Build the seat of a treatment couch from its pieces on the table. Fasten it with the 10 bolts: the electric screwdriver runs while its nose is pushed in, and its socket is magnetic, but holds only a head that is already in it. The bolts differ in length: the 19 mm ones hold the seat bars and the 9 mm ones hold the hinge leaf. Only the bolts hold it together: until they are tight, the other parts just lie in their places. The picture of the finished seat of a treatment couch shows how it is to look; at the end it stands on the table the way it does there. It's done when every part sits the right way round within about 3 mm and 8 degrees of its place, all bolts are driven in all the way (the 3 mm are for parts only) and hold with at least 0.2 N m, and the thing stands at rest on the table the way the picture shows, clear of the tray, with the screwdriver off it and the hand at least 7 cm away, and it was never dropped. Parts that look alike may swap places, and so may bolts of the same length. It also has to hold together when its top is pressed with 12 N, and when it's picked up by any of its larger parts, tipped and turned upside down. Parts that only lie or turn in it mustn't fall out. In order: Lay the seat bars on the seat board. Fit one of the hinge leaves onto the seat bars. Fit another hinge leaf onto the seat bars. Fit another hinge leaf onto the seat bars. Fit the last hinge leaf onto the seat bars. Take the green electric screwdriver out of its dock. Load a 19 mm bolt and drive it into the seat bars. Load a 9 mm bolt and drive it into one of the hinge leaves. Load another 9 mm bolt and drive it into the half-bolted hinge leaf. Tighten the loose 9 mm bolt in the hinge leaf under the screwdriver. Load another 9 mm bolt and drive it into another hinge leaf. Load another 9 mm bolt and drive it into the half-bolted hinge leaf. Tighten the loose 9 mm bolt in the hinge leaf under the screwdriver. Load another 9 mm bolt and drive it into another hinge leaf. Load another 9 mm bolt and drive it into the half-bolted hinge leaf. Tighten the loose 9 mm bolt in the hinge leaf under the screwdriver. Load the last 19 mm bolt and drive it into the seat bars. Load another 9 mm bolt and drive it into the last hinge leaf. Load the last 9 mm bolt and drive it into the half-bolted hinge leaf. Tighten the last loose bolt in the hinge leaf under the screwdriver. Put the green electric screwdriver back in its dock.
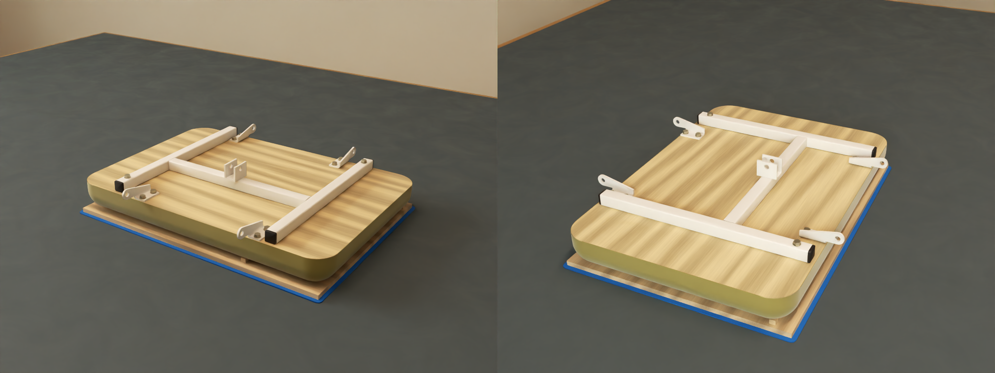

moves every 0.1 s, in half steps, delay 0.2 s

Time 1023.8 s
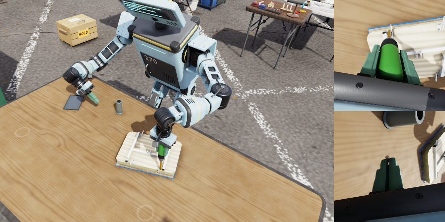C541 R415749549571566476557426465002e400733632 L511730442500600500417500556033e574676486

R542480460548542456500 L500504500
R540482459551540455500 L500502500
R541482461553536454500 L500500500
R542482464555532455500 L500500500
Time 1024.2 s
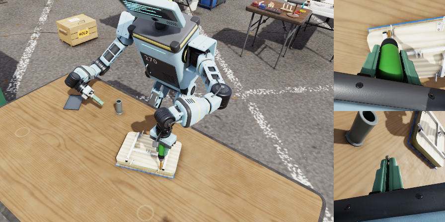C541 R424745542580553472521432430002e404735628 L511730442500600500417500556033e574676486

R542482464555528455500
R540482463555526455500
R539488467546520461500
R537494471535514472500
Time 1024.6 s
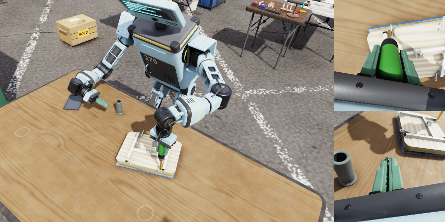C541 R433741533589535470482467407002e409738621 L511729442500600500417500556033e574675486

R531498479521508483500
R518502488510504493500
R508502497
hold
